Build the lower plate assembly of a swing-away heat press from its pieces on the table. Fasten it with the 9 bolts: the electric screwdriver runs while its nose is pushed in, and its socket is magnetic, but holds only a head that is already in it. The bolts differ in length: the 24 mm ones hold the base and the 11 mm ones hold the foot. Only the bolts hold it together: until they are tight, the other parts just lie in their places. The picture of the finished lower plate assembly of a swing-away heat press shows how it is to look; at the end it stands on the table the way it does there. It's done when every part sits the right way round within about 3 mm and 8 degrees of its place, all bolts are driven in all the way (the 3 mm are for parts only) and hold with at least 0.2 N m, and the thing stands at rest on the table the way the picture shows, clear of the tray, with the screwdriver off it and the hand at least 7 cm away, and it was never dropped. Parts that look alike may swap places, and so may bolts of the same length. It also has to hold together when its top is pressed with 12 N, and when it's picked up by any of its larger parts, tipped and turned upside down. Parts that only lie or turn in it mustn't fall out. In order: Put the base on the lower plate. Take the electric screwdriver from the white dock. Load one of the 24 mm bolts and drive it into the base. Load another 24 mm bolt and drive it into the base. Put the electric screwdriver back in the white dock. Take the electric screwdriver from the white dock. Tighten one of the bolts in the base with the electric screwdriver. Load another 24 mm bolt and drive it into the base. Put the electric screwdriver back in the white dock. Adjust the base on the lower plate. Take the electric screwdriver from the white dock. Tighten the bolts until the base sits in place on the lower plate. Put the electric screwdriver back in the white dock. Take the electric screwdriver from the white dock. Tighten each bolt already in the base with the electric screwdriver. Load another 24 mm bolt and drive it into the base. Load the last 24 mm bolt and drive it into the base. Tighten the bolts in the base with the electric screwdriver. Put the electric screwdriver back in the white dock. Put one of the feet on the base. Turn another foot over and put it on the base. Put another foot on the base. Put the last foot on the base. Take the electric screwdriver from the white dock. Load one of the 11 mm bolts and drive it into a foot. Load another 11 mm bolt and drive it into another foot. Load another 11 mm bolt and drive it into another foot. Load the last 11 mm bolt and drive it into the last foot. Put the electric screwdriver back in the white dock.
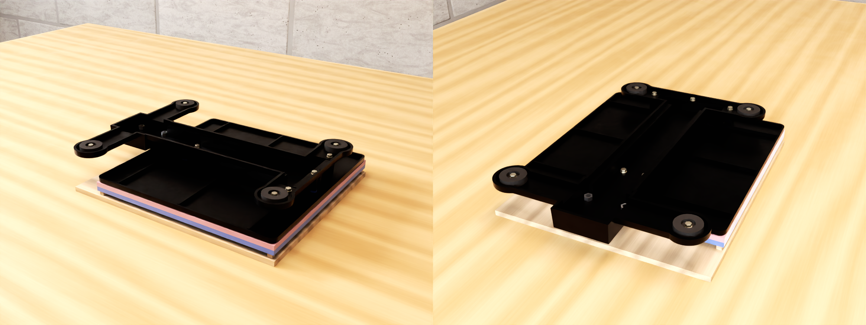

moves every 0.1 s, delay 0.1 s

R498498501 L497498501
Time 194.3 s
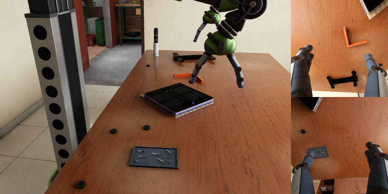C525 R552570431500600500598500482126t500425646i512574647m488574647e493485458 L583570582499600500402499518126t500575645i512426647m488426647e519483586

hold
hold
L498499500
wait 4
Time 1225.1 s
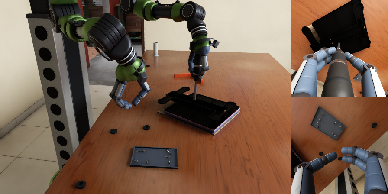C525 R485584416497600496417495444009t500486630i512513631m488513631e425526480 L549582480500600502532502405020t500519645i512484646m488480646e482519558

hold
hold
hold
hold
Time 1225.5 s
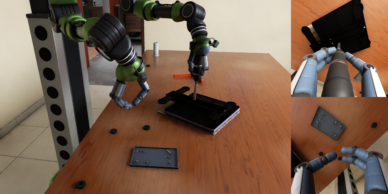C525 R485584416497600496417495444009t500486630i512513631m488513631e425526480 L549582480500600502532502405020t500519645i512484646m488480646e482519558

hold
hold
hold
hold
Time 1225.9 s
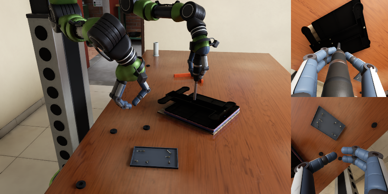C525 R485584416497600496417495444009t500486630i512513631m488513631e425526480 L549582480500600502532502405020t500519645i512484646m488480646e482519558

hold
hold
hold
hold
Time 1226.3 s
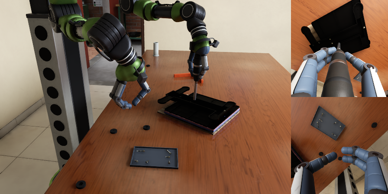C525 R485584416497600496417495444009t500486630i512513631m488513631e425526480 L549582480500600502532502405020t500519645i512484646m488480646e482519558

hold
hold
hold
hold
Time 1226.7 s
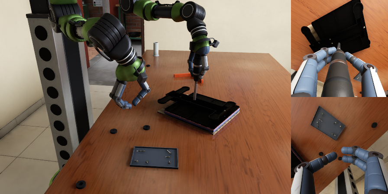C525 R485584416497600496417495444009t500486630i512513631m488513631e425526480 L549582480500600502532502405020t500519645i512484646m488480646e482519558

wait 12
Lm500528487
hold
hold
hold
hold
hold
hold
hold
hold
hold
hold
hold
Lt500469483
hold
hold
B500500496
B498501484
B495503466
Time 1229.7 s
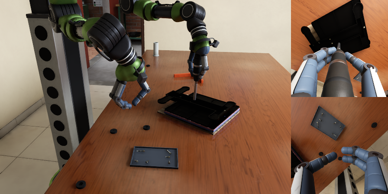C525 R484584415496600496417495445009t500486630i512513631m488513631e423526480 L548582480500600502532501405020t500519645i512484646m488480646e482519557

B493505449
B493506440
B493506438
B493505444
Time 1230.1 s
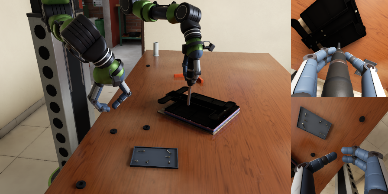C525 R463584410496600497409495458009t500486630i512513631m488513631e412526484 L536582464501600502517501401020t500519645i512484646m488480646e483520550

B494504457
B497502475
hold
hold
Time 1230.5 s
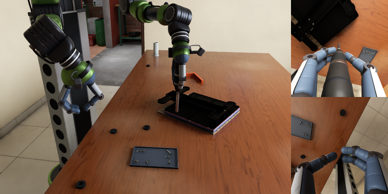C525 R448584408496600497405495468009t500486630i512513631m488513631e407526486 L526582454501600502506502400020t500519645i512484646m488480646e483519546

hold
hold
hold
hold
